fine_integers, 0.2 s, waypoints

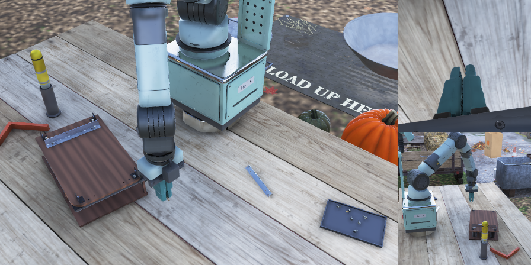R 407 201 112, 0 -1 -100, -99 10 0, 6. Camera 835 708 871, -56 -51 -66, -67 75 -1
40738,20090,11154,21032,-23263,54,613

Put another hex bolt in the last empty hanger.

43757,15586,11493,21868,-22476,39,14
